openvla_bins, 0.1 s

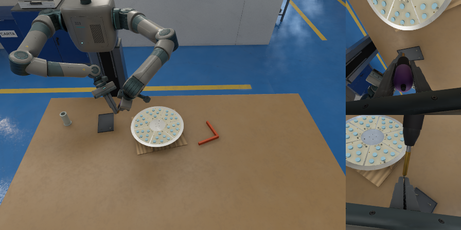R -332 -20 1369, 43 87 24, -75 49 -44, 2. L -265 -52 1222, -38 26 89, -13 94 -33, 35. Base. Camera 1109, 0 -67 -74

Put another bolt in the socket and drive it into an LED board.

128 128 128 128 128 128 9 128 128 128 128 128 128 0 128 128 128
